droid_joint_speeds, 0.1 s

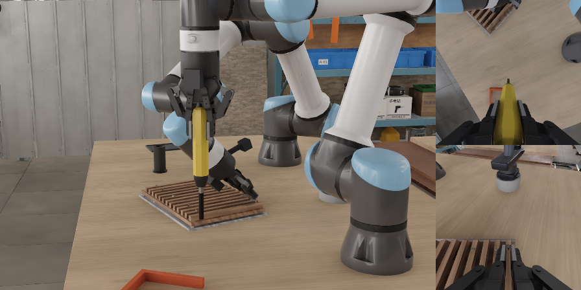R joints 47 40 79 75 73 19, 275 108 67, -66 -27 -70, -37 93 -1, 6. L joints -18 -20 113 93 90 -132, 431 400 300, 0 0 -100, -91 41 0, 29. Camera 569 1569 539, -14 -96 -23, -99 15 0

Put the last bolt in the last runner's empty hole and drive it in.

[0.00, 0.01, 0.01, 0.02, 0.00, 0.00, 0.93, 0.00, 0.00, 0.00, 0.00, 0.00, 0.00, 0.77]
